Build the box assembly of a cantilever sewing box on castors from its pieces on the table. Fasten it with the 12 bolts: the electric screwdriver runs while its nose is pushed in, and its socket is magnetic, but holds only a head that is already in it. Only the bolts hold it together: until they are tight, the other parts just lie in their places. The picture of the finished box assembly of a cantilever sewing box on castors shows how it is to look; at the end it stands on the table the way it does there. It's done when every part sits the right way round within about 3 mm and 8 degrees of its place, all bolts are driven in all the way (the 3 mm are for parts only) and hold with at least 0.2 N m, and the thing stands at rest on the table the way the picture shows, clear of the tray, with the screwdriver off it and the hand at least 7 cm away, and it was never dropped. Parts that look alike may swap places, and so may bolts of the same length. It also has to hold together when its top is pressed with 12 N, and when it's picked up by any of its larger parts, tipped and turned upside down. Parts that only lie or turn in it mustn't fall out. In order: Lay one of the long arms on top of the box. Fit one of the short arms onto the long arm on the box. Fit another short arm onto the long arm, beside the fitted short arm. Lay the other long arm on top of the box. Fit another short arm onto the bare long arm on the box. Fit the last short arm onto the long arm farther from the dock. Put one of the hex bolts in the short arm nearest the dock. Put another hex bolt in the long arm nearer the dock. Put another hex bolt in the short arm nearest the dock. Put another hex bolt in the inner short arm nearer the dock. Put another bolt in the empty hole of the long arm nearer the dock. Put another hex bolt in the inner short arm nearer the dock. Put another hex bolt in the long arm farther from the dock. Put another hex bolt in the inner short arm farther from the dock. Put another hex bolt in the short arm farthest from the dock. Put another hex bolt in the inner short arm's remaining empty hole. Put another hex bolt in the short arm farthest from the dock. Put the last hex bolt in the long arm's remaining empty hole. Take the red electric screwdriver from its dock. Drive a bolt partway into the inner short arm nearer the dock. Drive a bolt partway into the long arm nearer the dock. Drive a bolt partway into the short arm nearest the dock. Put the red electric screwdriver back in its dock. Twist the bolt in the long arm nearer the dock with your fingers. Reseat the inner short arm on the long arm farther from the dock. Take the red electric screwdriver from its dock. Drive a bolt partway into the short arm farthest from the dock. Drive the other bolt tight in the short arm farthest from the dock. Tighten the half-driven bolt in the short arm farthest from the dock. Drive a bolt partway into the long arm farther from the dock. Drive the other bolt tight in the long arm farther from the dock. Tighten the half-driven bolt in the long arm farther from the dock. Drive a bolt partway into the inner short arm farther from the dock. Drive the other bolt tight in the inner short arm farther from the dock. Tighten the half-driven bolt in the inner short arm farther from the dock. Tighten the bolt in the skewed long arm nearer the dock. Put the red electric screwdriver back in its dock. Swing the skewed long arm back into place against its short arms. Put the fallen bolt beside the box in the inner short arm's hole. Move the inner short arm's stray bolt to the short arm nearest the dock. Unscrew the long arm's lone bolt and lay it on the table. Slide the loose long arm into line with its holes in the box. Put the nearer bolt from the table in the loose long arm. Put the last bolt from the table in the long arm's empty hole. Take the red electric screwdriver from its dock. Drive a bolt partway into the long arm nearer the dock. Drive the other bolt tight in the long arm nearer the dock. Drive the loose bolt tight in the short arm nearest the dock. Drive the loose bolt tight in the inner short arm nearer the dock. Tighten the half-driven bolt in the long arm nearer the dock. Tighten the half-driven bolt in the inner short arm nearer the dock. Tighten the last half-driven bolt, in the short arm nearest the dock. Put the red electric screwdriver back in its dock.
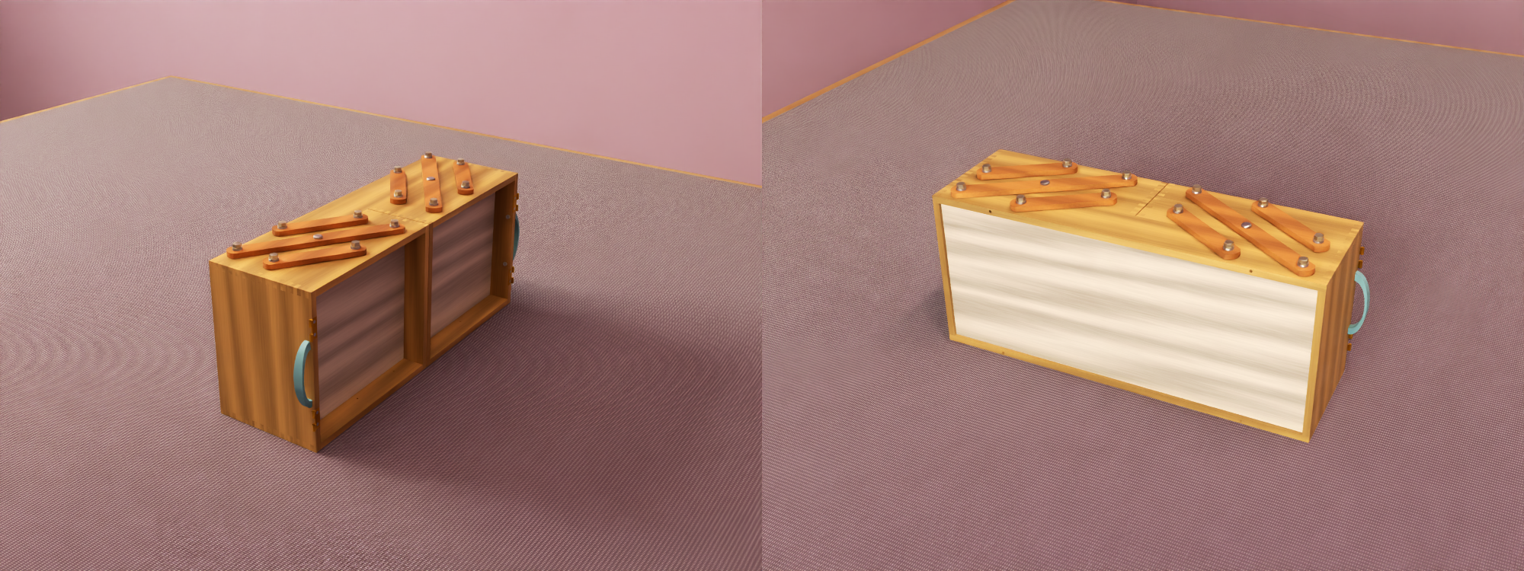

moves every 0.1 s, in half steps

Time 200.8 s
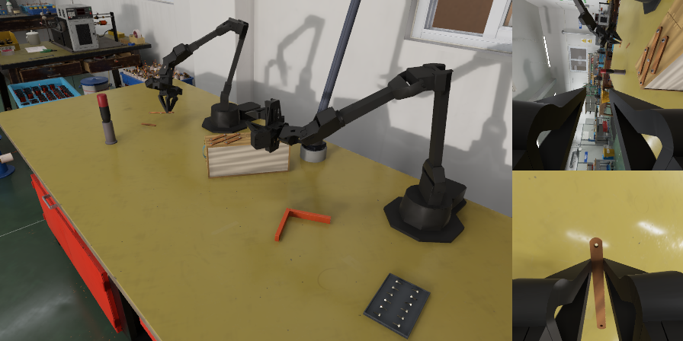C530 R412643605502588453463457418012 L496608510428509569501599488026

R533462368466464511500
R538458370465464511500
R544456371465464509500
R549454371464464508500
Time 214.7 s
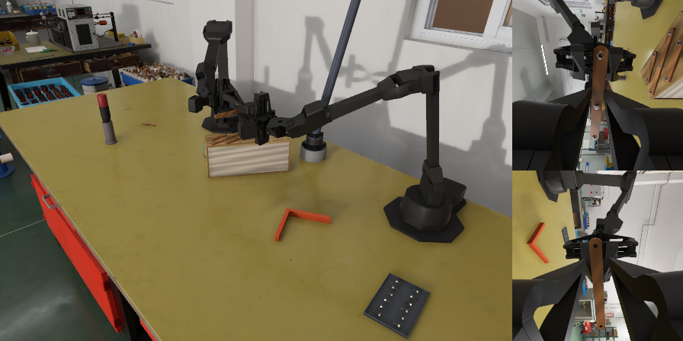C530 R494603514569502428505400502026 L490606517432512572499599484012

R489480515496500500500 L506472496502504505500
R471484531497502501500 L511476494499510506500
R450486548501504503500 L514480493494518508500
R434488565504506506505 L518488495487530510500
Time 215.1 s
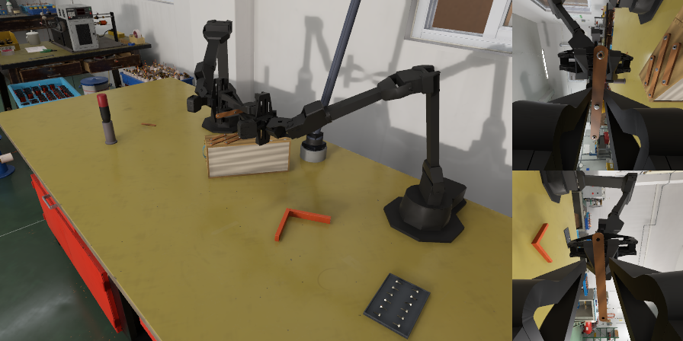C530 R492604517569504428506400501026 L491606517436512576498598482012

R423496580509506510500 L521496503480542511500
R415506591515506515497 L526504516472554509500
R406516598520508518500 L532510527463564510500
R402524601526510520500 L535514535455568508500
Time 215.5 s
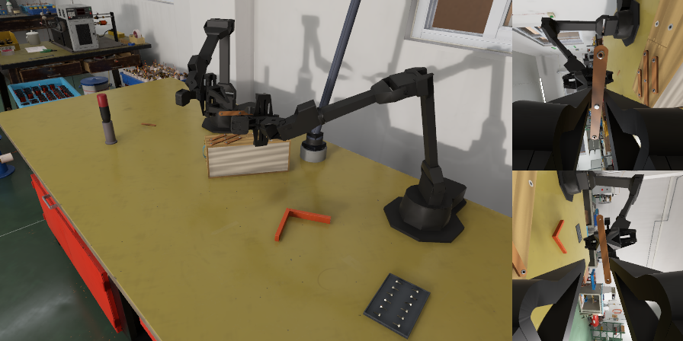C530 R481606528567513427511401493028 L495609518453520586492596473012

R404530602530512522500 L534516537448568508500
R405532604532514521500 L531516538442564507500
R406532607534516522500 L532516541435560508500
R404528606535518520500 L531516542430554510500
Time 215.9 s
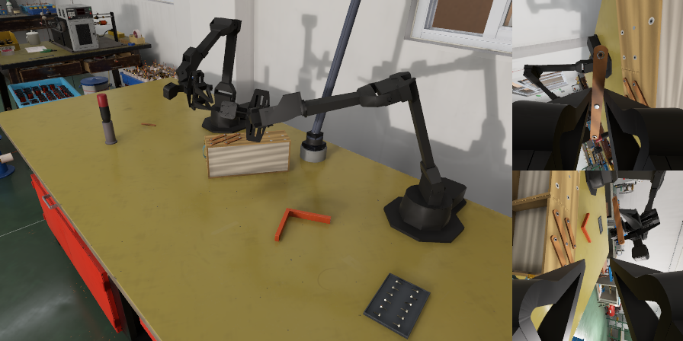C530 R466612544559533427520406474028 L500615523485545588478585453012

R405526604535518520500 L530514542427546511500
R404526602535520520500 L526512540424534514500
R402528601538520519500 L522508538419526519500
R401530600538522519500 L522506538419516525500
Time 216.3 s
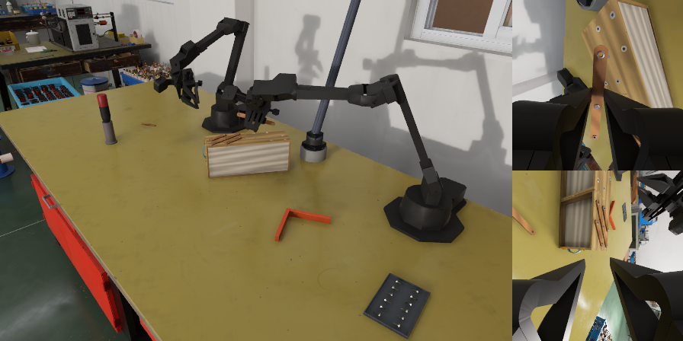C530 R449619562546556431525417450028 L505621530503580560460556427012

R399530599538524517500 L521502540419510530500
R396530600538526519500 L520502538424502532500
R394530600538526517500 L517504536433496533500
R393534601541528516500 L512506527445494530500
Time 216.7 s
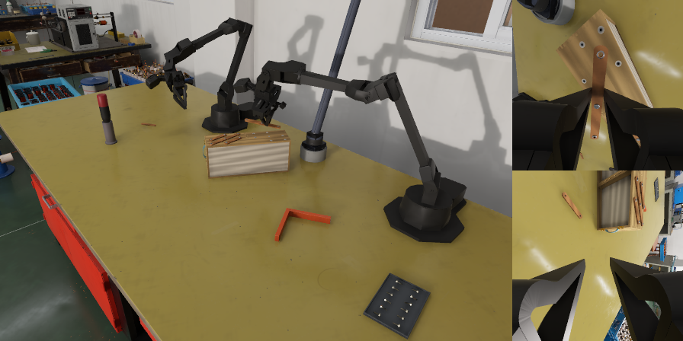C530 R434626578533573440523433430028 L510625535493598520453514413012

R395540602542530514500 L508508521457494527500
R395540602542530514500 L503504512471496520500
R398538601540530513500 L499502506
R395538602540532513500 L499500502494498508500
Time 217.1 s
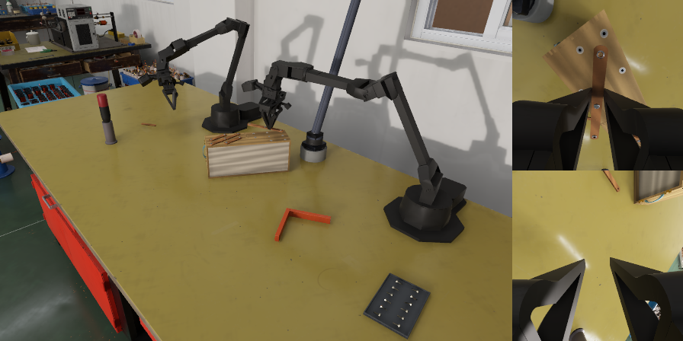C530 R421633593522586453515450415028 L511628538483599501454493411012

R395538602540532513500 L498496499498498505500
R393538601542532514500
R394538600542532514500
R396540596542532514500
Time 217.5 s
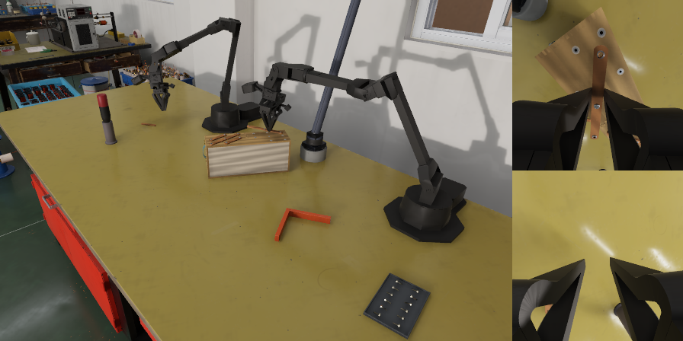C530 R404641611510596474499474403028 L511629537481598498455490411012

R400542596540532513500
R408546588536528512500
R420550581530524511500
R435548563525520509500
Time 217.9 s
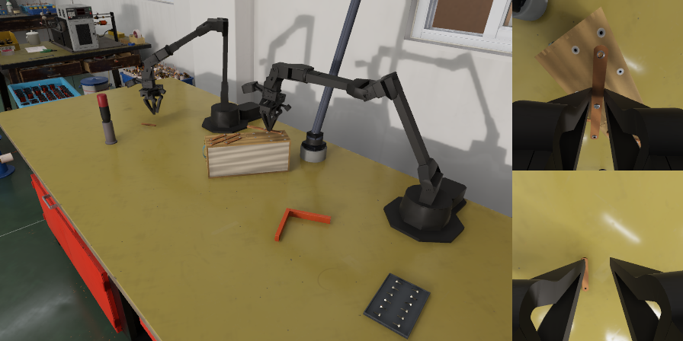C530 R392650624504600494484495401028 L511629537481598498455490411012

R450544548518514508500
R460532530512510508500
R469520517
R474508508
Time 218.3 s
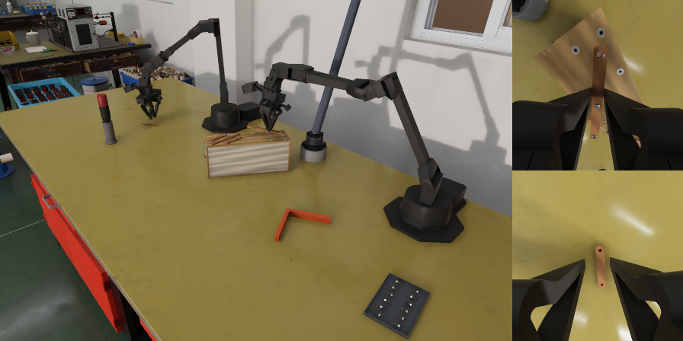C530 R387658630502600502479502402028 L511630537481598498455490411012

R481498504501502507500
hold
R485490504
hold
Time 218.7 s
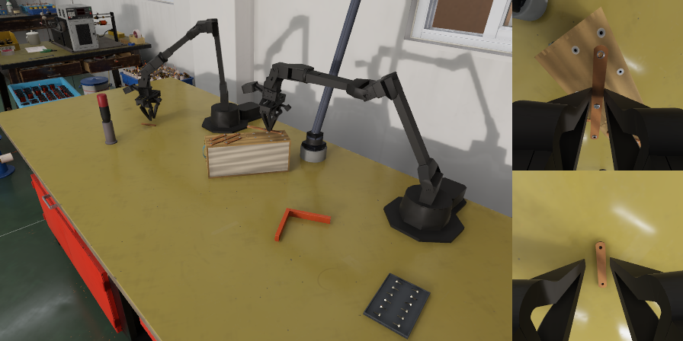C530 R386659630501600503479503402028 L511630537481598498455490411012

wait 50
R490492502
R494498499499502502500 L505478504
R497506497499500502500 L510472502504500506500
R501516492498500499500 L517474501
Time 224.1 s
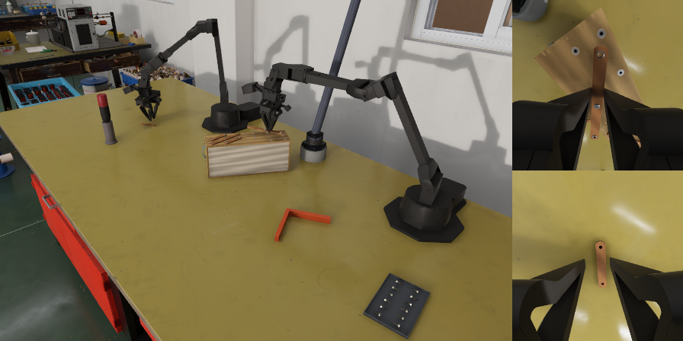C530 R385659630501600503479503402028 L511630537482598497455489411012

R503526488 L522472499506502507500
R504528486 L522470499508502508500
R502526486498498499500 L521474498
R500520489 L515478500
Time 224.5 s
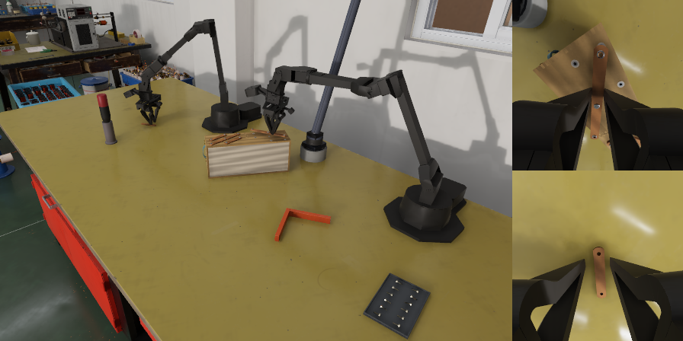C530 R386664629502600502479502402028 L514632536482598497455490411012

R499512493 L509478504
L506474507
L503470508
R500498496
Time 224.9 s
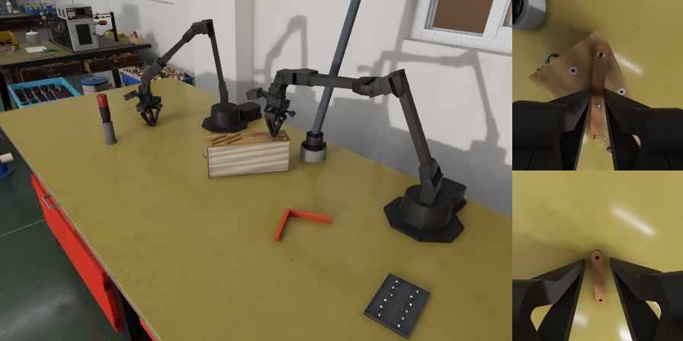C530 R386666629503600501478502402028 L515634536482598498455490411012

R500498496499498502481
hold
hold
hold
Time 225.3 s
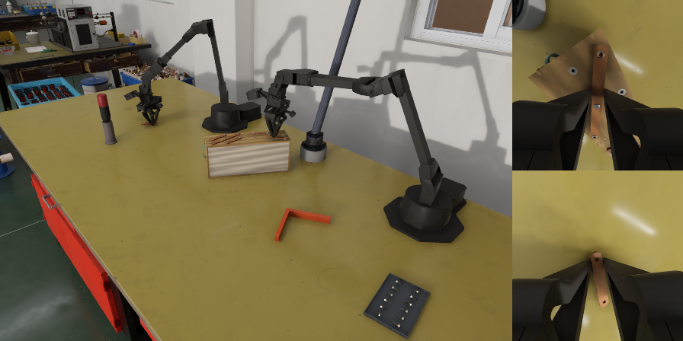C530 R387666631503600502478503403012 L515634536482598498455490411012

hold
hold
R495496482498498504496
hold
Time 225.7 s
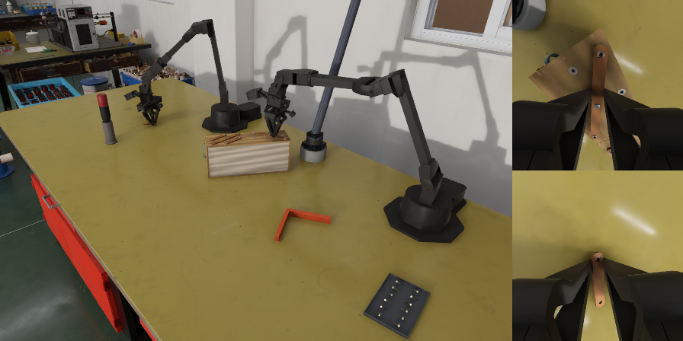C530 R387666631503600502478503403012 L515634536482598498455490411012

hold
hold
hold
hold
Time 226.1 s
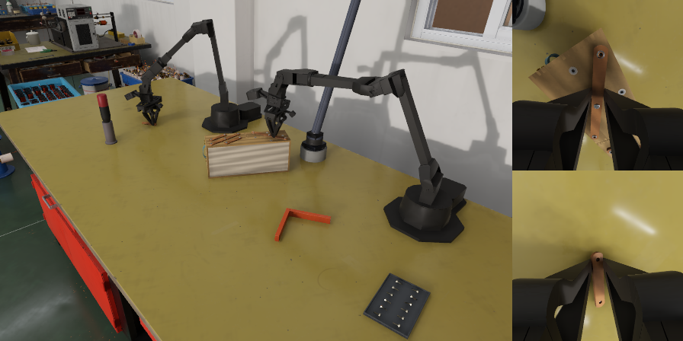C530 R387666631503600502477503403012 L515634536482598498455490411012

hold
hold
hold
hold
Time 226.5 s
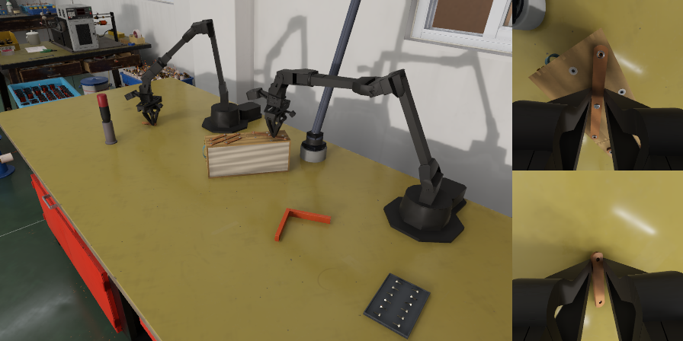C530 R387666631503600502477503403012 L515634536482598498455490411012

hold
hold
hold
hold
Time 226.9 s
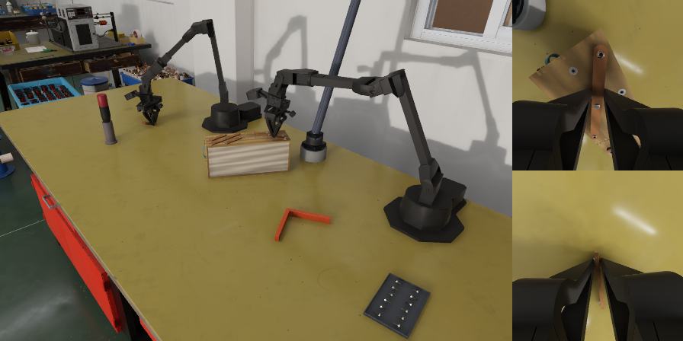C530 R387666631503600503477503403007 L515634536482598498455490411012

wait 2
R495494482497496503505 L504464506506502505514
R492484488498498504500 L504464506506502505506
R492490503501500503500 L497476503504500506500
R493490506501500503496
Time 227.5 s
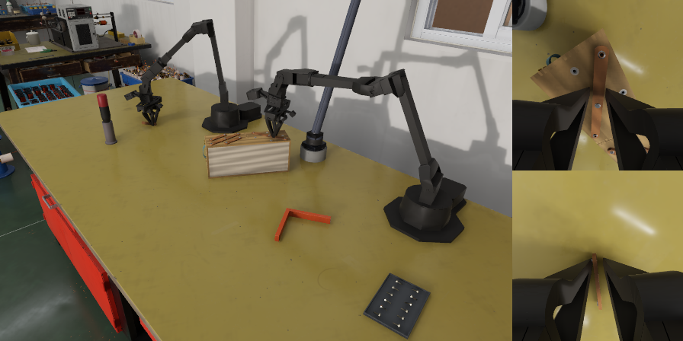C530 R387666630503600502478503403012 L515634536482598498455490411018

hold
L497476501
hold
hold
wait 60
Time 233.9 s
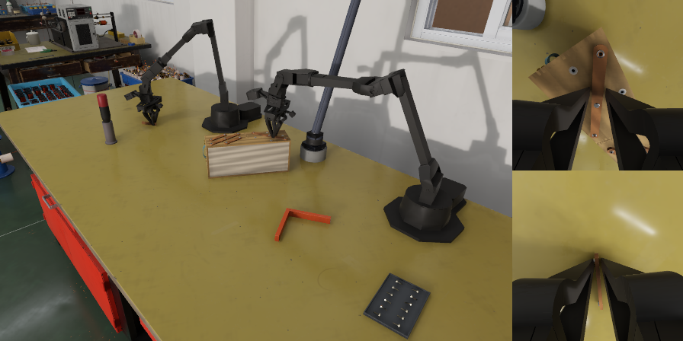C530 R387666630503600503478503403008 L515635536482598498455490411018

R490490502500502504514 L497472501
L495456502506500507500
L492438503509500510500
R483486503499502506500 L489426504
